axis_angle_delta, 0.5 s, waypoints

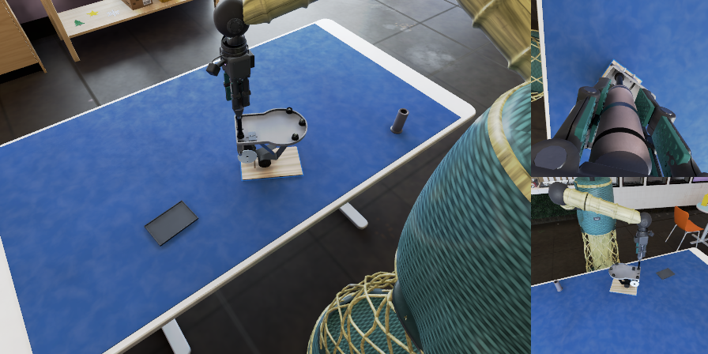R 691 275 348, -1 1 -100, 100 0 -1, 34. Base. Camera -41 544 981, 55 -27 -79, -44 -90 0

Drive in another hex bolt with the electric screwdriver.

position: -3.2 -6.4 5.6; rotation: 0.23 -0.97 0.00 0.4; gripper: 0.0
base: 0.0 0.0 0.0
